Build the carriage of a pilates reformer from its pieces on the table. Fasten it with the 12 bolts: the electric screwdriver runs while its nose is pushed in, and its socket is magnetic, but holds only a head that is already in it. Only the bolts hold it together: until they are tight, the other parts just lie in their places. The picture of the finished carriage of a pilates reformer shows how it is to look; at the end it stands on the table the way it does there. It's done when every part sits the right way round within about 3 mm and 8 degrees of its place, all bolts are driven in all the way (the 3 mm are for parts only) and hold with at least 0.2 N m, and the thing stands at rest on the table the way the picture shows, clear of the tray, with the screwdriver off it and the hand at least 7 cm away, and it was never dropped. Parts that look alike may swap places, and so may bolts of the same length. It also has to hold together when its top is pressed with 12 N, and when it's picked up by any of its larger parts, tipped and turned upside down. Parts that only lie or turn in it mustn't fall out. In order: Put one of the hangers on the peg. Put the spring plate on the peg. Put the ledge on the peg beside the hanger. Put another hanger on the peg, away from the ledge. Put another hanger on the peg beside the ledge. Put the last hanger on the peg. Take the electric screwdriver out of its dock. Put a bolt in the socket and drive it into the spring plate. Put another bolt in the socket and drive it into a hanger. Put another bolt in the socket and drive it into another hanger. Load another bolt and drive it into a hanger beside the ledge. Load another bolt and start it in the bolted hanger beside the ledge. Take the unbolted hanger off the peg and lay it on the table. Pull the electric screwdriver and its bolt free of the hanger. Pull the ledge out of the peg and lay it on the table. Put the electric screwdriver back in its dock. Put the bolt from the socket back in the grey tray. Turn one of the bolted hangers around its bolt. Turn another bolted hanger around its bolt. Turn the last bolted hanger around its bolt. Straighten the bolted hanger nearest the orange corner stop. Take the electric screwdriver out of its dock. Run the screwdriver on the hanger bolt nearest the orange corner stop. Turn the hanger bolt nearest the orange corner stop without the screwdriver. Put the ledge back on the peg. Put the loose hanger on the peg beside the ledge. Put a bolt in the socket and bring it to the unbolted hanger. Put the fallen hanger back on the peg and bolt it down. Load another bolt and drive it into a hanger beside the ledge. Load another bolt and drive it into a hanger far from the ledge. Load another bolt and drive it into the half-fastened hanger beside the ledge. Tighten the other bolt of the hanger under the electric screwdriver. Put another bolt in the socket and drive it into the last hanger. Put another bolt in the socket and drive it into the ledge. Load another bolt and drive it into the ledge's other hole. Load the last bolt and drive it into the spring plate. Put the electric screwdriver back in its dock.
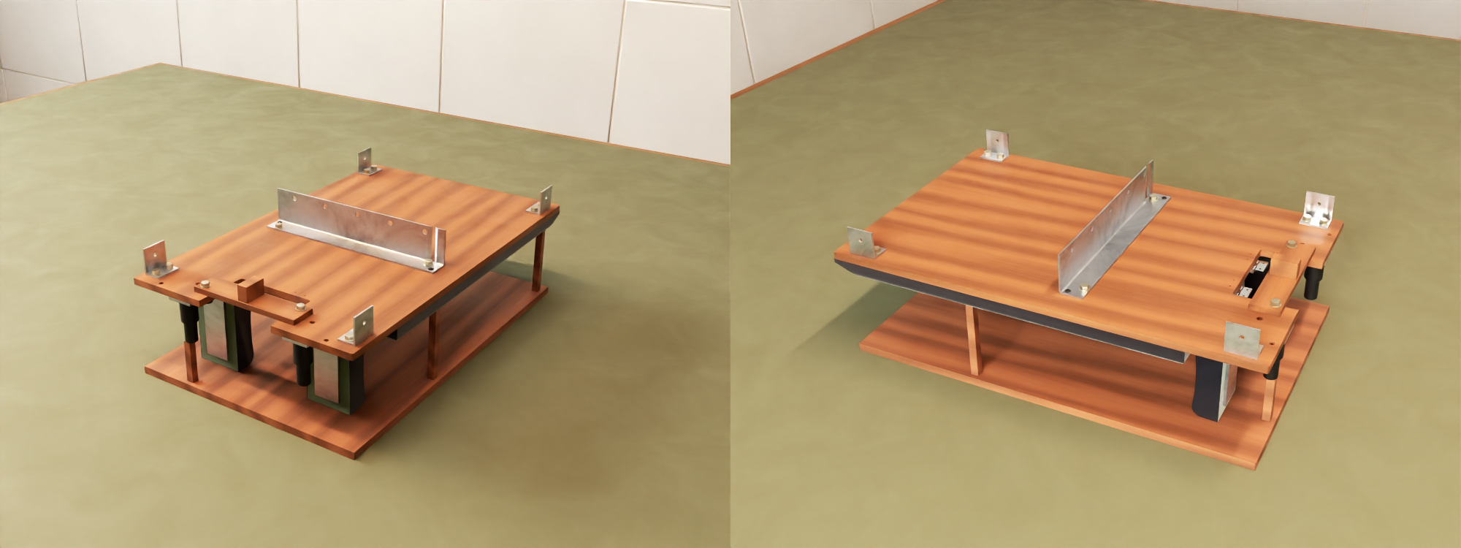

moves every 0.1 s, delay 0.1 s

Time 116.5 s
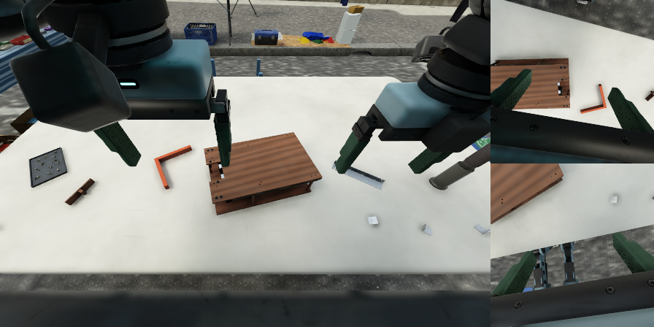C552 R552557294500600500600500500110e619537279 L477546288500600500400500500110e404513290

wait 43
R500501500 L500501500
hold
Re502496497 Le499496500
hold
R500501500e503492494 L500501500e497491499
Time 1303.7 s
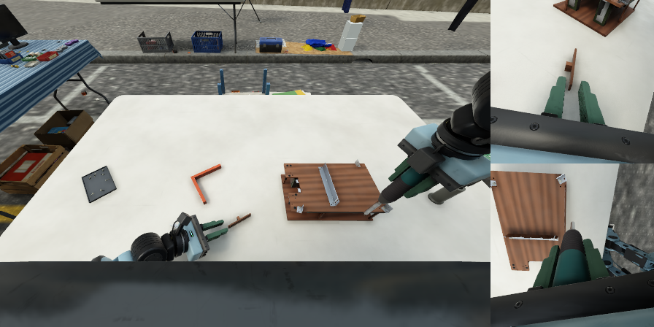C552 R584585297503600501526500403032e639542247 L481643295576547544550500413020e386611216

hold
hold
hold
hold
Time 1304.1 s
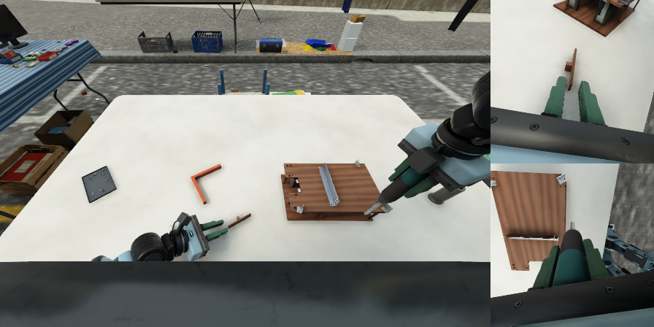C552 R584585297503600501526500403032e639542247 L481643295576547544550500413020e386611216

hold
hold
hold
hold
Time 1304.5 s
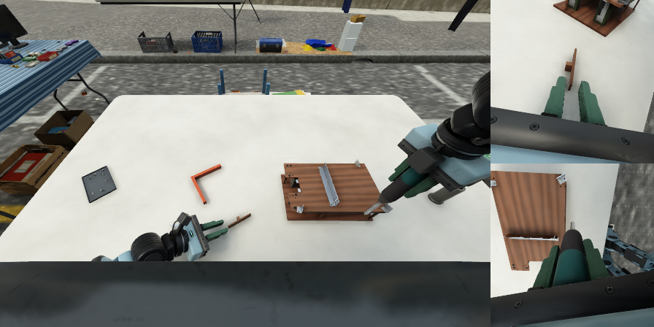C552 R584585297503600501526500403032e639542247 L481643295576547544550500413020e386611216

hold
hold
hold
hold
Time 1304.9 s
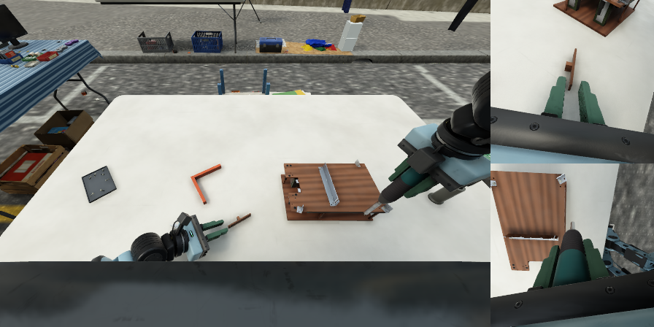C552 R584585297503600501526500403032e639542247 L481643295576547544550500413020e386611216

hold
hold
hold
hold
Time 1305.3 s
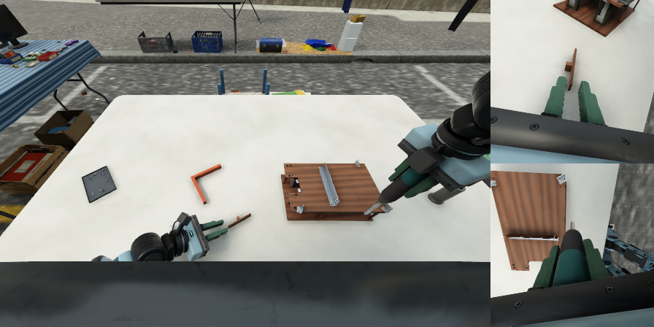C552 R584585297503600501526500403032e639542247 L481643295576547544550500413020e386611216

hold
hold
hold
hold
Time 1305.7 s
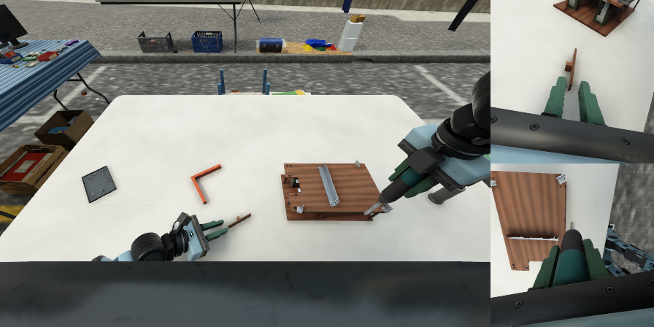C552 R584585297503600501526500403032e639542247 L481643295576547544550500413020e386611216

hold
hold
hold
hold
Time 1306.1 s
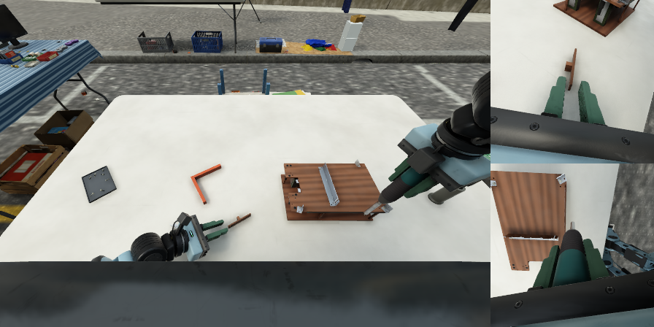C552 R584585297503600501526500403032e639542247 L481643295576547544550500413020e386611216

hold
hold
hold
hold
hold
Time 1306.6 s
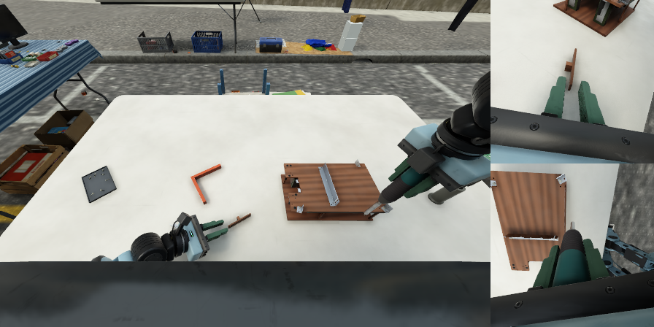C552 R584585297503600501526500403032e639542247 L481643295576547544550500413020e386611216

hold
hold
hold
hold
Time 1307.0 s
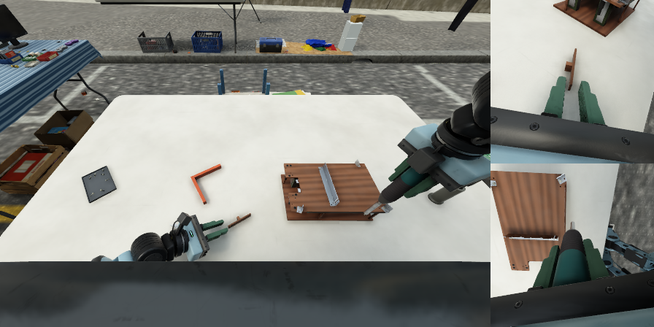C552 R584585297503600501526500403032e639542247 L481643295576547544550500413020e386611216

hold
hold
hold
hold
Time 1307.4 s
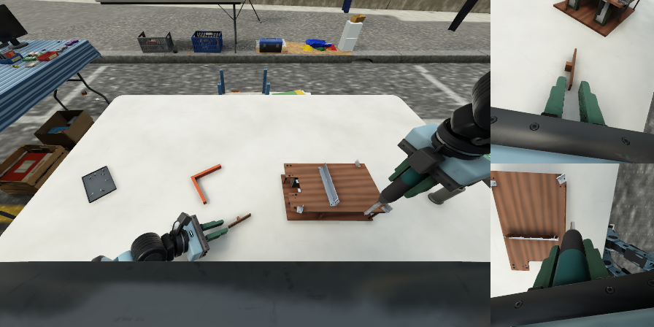C552 R584585297503600501526500403032e639542247 L481643295576547544550500413020e386611216

hold
hold
hold
hold
hold
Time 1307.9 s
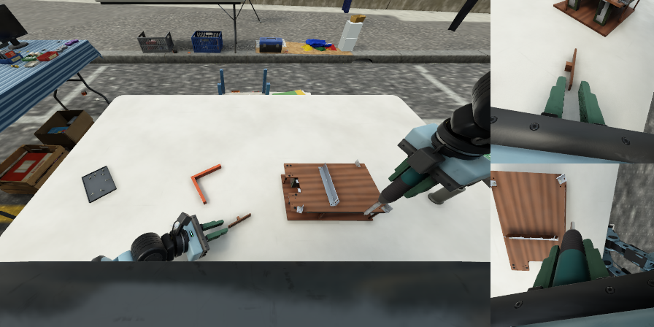C552 R584585297503600501526500403032e639542247 L481643295576547544550500413020e386611216

hold
hold
hold
hold
hold
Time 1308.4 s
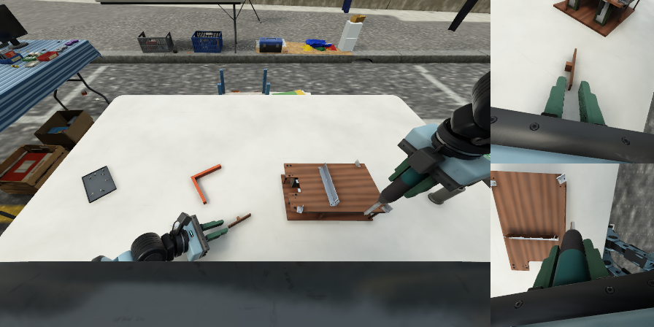C552 R584585297503600501526500403032e639542247 L481643295576547544550500413020e386611216

hold
hold
hold
hold
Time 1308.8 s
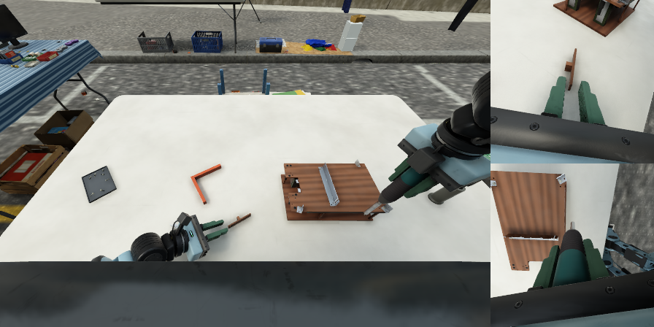C552 R584585297503600501526500403032e639542247 L481643295576547544550500413020e386611216

hold
hold
hold
hold
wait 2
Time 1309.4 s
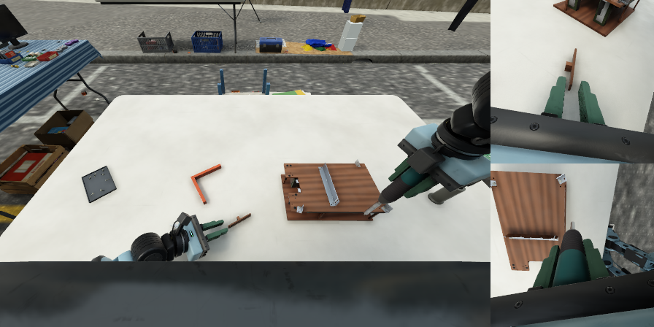C552 R584585297503600501526500403032e639542247 L481643295576547544550500413020e386611216

hold
hold
hold
hold
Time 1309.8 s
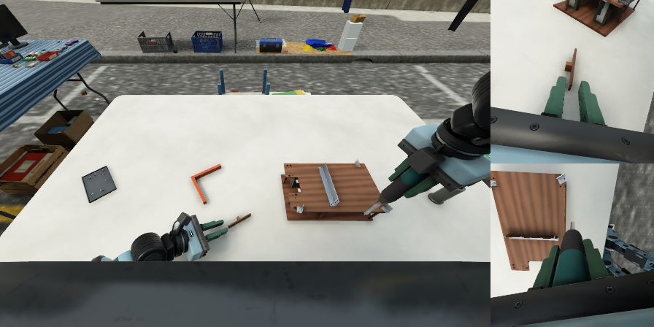C552 R584585297503600501526500403032e639542247 L481643295576547544550500413020e386611216

hold
hold
hold
hold
hold
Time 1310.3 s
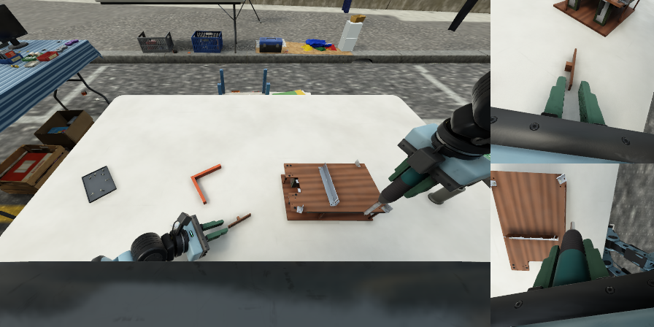C552 R584585297503600501526500403032e639542247 L481643295576547544550500413020e386611216

hold
hold
hold
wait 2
R498499500 L500498500
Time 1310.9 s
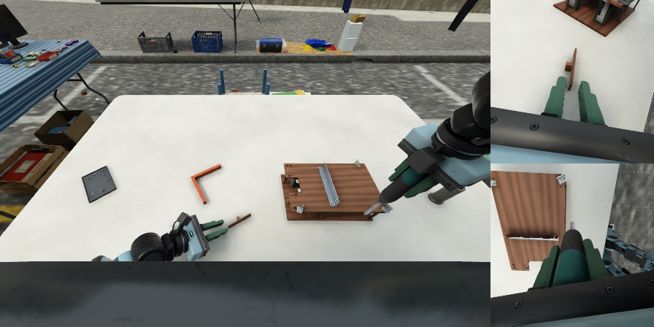C552 R584585297503600501526500403032e639542247 L481643295576547544550500413020e386611216

R495499502 L500494500
R489498505500499500500 L500488501e505503495
R481497508500498500500 L500478504500501500500
R473497510500497500500 L502474510500505499492e498500516
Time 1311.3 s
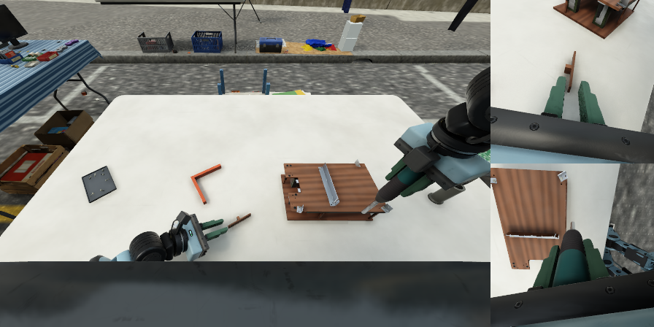C552 R579584299503600501527500404032e637542252 L481638296577547544549500413020e387612215

R465497514500495500500 L503477523500512496500
R460496517500494500500 L504483533500518494500e497494553
R460496518500494500500 L503489537500520493500e514503546
R462497517500494500500 L504493534500522492500e527510541
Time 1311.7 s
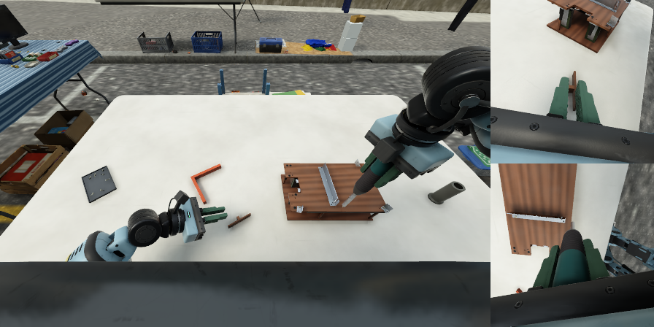C552 R563583306504600500535499406032e628542269 L483630308588541525528497404012e387611233

R462497516501493501500 L504495533501522490500
R461495516501492501500 L504495533501522489500
R462496516500493500500 L504496532501521490500
R464497515500493500500e470495525 L504496531502518491500
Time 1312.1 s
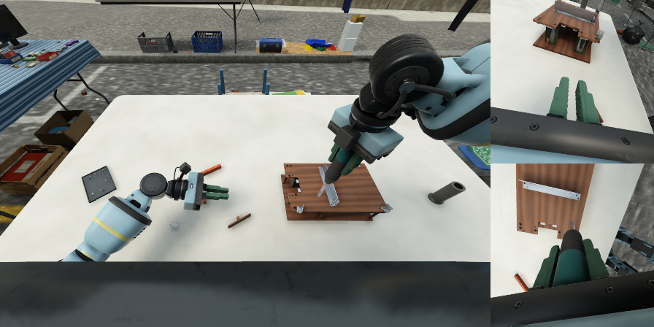C552 R549582312503600501544500410032e614541283 L484628321596528498499496400012e401612254

R466497514501493500500 L504497529501516492500
R463496515501492500500 L507498526501513494500
R458496518500492500500 L513501522501509495500
R455495519500491501500 L514503514500505497500
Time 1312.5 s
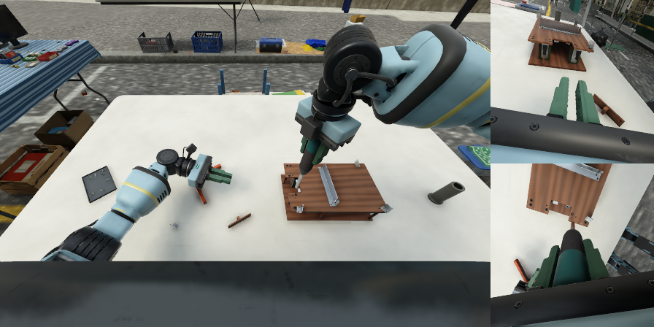C552 R533582319503600501554499416032e600540293 L487627333596517477477500403012e416605273

R454495519501491501500 L511502504
R454495519501492500500 L506501499
R453496519501492500500 L503501499
R454496518500493500500 L501501500
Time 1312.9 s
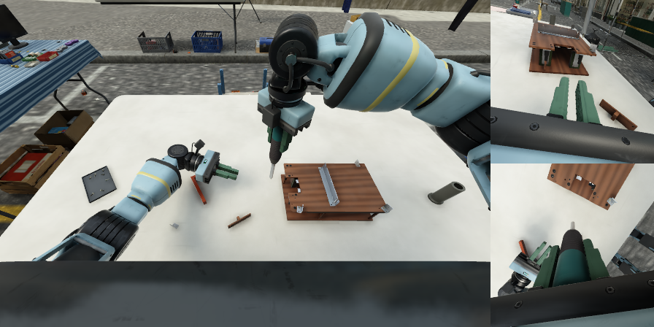C552 R513580327503600502564500423032e580539300 L491628334596515474474500403012e420603276

R458497518500494500500
R464499515501495501500
R471502512501496501500
R482504508
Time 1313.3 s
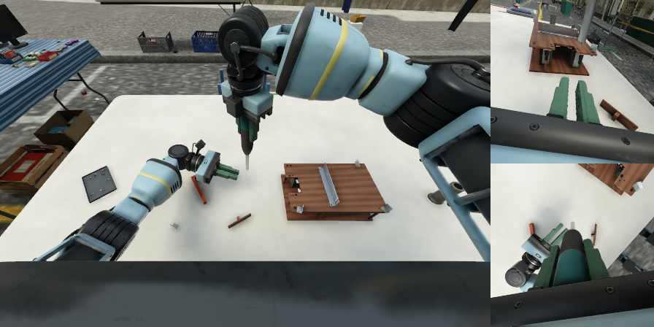C552 R495580335502600502571500429032e563538302 L491628334596515474474500403012e420603276

R492505504
R498505501
R500503500
hold
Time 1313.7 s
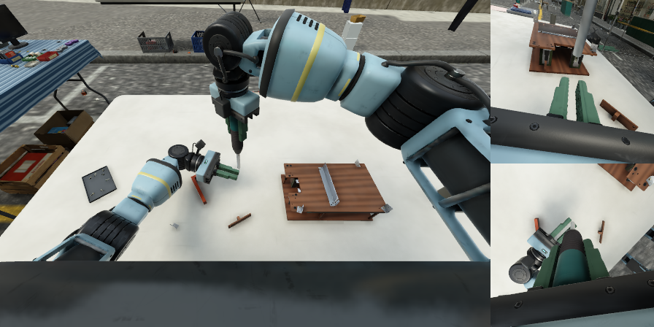C552 R493582336502600502571500429032e560539303 L492628335596515474474500403012e420603276

R500499500
hold
hold
hold
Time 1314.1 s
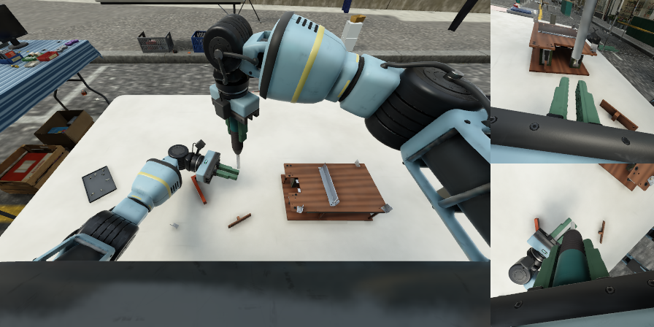C552 R492582336502600502571500429032e560539303 L491628335596515474474500403012e420603276

hold
hold
hold
hold
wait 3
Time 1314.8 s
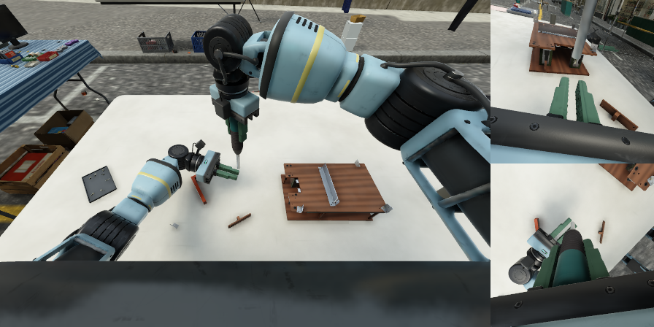C552 R492582336502600502571500429032e560539303 L491628335596515475474500403012e420603276

hold
hold
hold
hold
hold
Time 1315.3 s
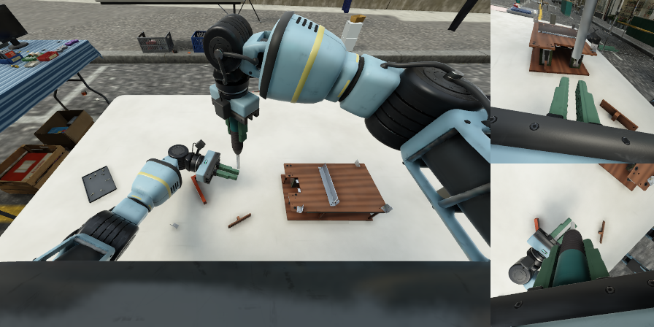C552 R492582336502600502571500429032e560539303 L491628335596515474474500403012e420603276

hold
hold
hold
hold
hold
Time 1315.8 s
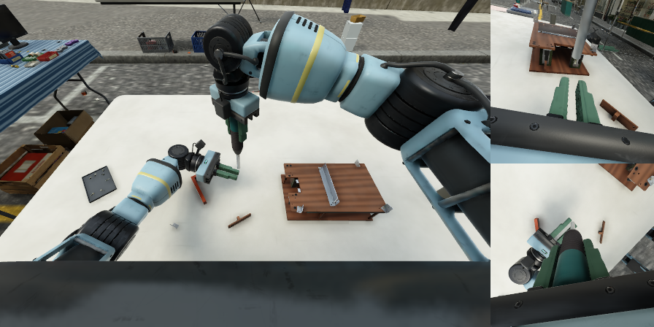C552 R492582336502600502571500429032e560539303 L491628335596515474474500403012e420603276

hold
hold
hold
hold
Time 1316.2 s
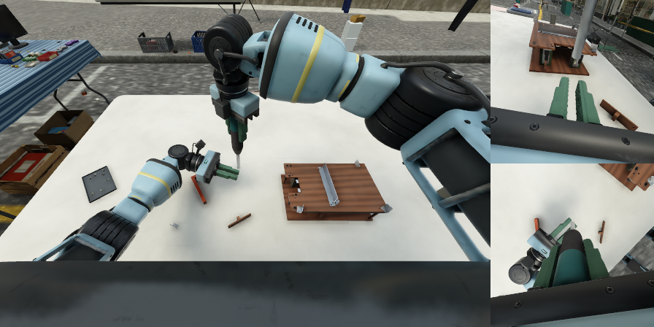C552 R492582336502600502571500429032e560539303 L491628335596515474474500403012e420603276

hold
hold
hold
hold
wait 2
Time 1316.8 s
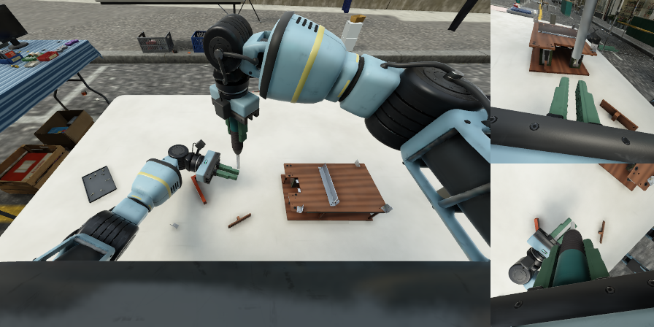C552 R492582336502600502571500429032e560539303 L491628335596515474474500403012e420603276

hold
hold
hold
hold
hold
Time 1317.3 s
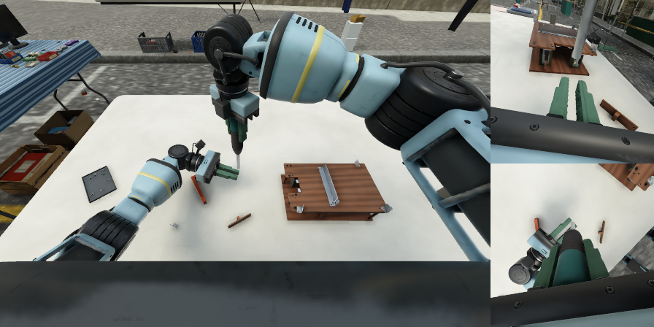C552 R492582336502600502571500429032e560539303 L491628335596515474474500403012e420603276

hold
hold
hold
hold
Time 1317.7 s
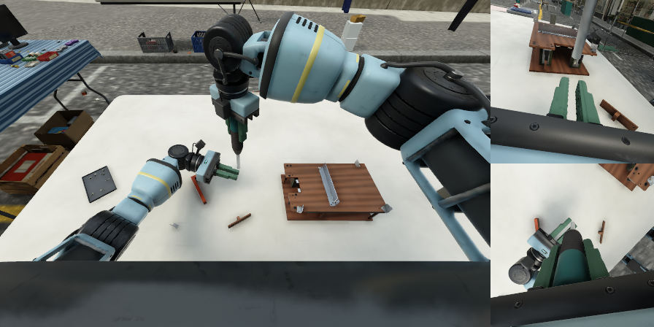C552 R492582336502600502571500429032e560539303 L491628335596515474474500403012e420603276

hold
hold
hold
hold
hold
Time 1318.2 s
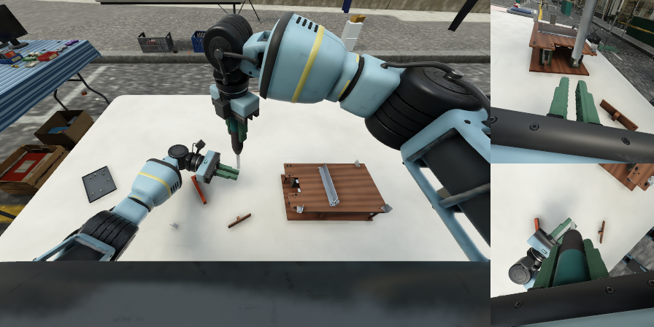C552 R492582336502600502571500429032e560539303 L491628335596515474474500403012e420603276

hold
hold
hold
hold
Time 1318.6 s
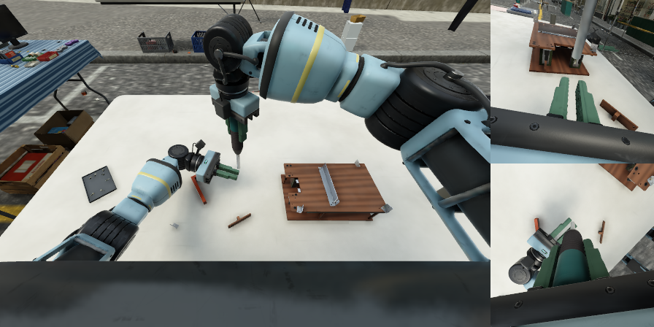C552 R492582336502600502571500429032e560539303 L491628335596515474474500403012e420603276

hold
hold
hold
R499500500
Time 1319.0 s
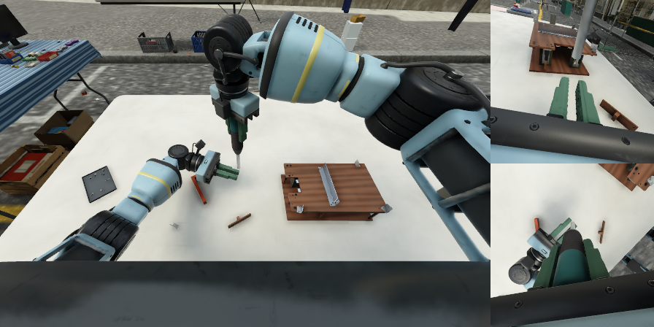C552 R492582336502600502571500429032e560539303 L491628335596515474474500403012e420603276

R498502499
R498504498
R497506498
R497508498
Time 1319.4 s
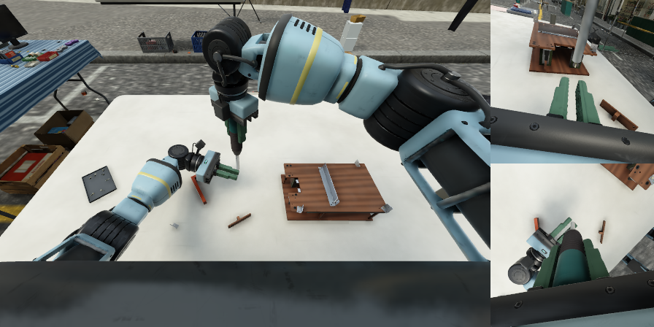C552 R492584335502600502571500429032e560540303 L491628335596515474474500403012e420603276

R498510498
R499509499
R500506500
R500503500
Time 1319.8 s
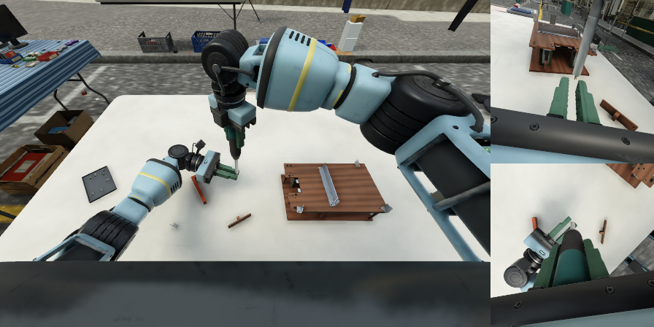C552 R491588335502600502571500429032e560542303 L491628335596515474474500403012e420603276

R500502500
hold
hold
hold
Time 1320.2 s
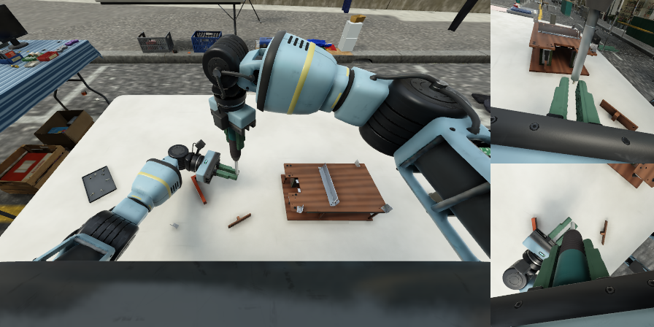C552 R491589335502600502571500429032e560542303 L491628335596515474474500403012e420603276

hold
hold
hold
L500500500500500500488
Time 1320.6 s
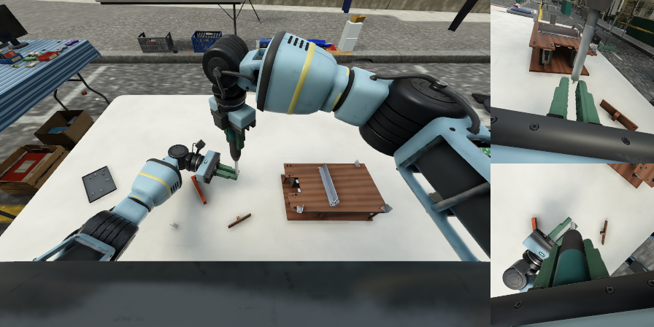C552 R491589335502600502571500429032e560542303 L491628335596515475474500403012e420603276

hold
hold
hold
hold
